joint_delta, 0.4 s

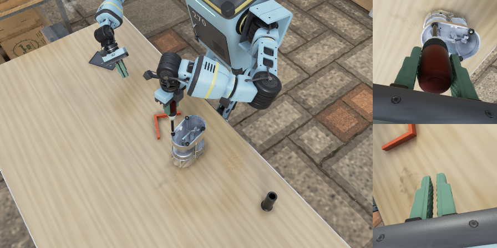R joints 74 52 -77 98 -73 52 -29, 464 -156 135, 1 70 -72, 85 -38 -36, 7. L joints 115 49 -82 96 97 -103 -27, 491 283 368, 0 0 -100, -97 -25 0, 37. Torso joints 481. Base. Camera 878 887 1327, -33 -44 -83, -80 60 0

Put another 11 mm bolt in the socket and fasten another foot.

R546554432507363579728501 L497500499503498502503490 B500500500
